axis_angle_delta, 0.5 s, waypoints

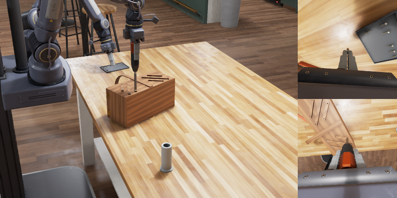R 412 -292 1077, 0 -1 -100, 0 -100 1, 32. L 463 292 824, 17 -29 -94, 47 86 -18, 2. Base. Camera -82 -1859 1673, 30 85 -44, 94 -34 -1

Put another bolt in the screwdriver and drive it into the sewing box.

right position: 0.0 0.0 -0.5; rotation: 0.87 -0.48 0.07 0.5; gripper: 0.1
left position: -0.7 -4.9 3.0; rotation: -0.54 0.20 0.82 42.9; gripper: 0.0
base: 0.0 0.0 0.0
